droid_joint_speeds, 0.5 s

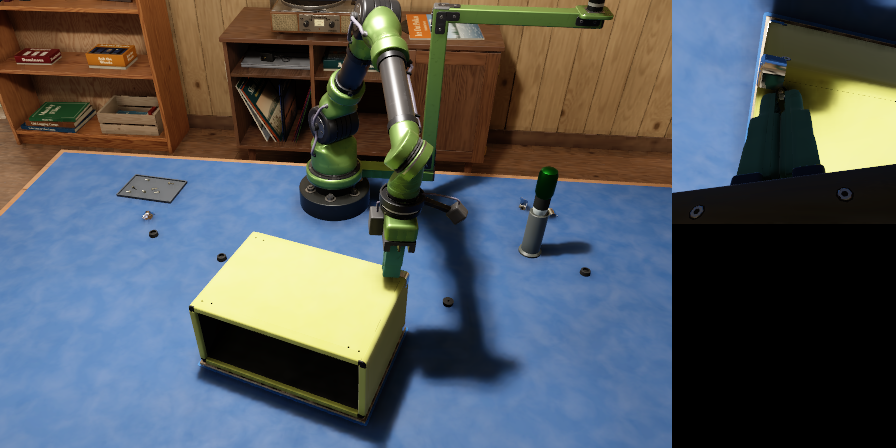R joints -42 26 -26 90 -14 79 75, 415 154 167, 1 -7 -100, 99 13 0, 5. Camera 1140 166 814, -78 -11 -61, -13 99 -1

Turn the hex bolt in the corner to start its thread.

[-0.24, 0.10, -0.38, -0.03, 0.22, 0.18, 1.64, 1.00]
